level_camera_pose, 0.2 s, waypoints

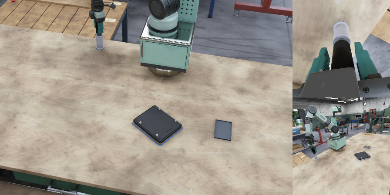R -231 1116 1710, -1 100 0, -43 -1 90, 48. Camera 1249, 2 69 72, 100 -3 0
R442779678499600500457499590048

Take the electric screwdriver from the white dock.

R442780678500600500457499590008
